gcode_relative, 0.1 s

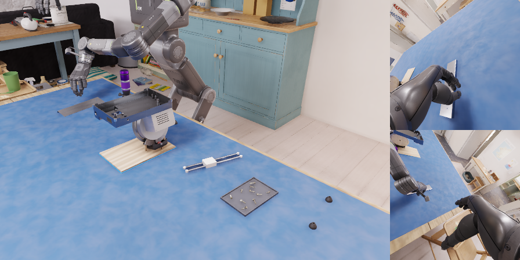R 402 -299 383, 0 1 -100, 82 58 1, 96, tips 15 -12 123, 21 106 124, 4 106 125, -13 107 122, -28 104 102. L 458 -37 45, 0 1 -100, -86 -50 -1, 6, tips 15 -36 125, 24 -57 126, 7 -57 126, -10 -40 67, -21 -39 60. Base. Camera 1047 1339 621, -61 -62 -49, -71 70 0

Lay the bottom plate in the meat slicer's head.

T2 G91 G1 X-0.5 Y2.8 Z-6.4 A-0.2 B0.2 C0.0 S5.9
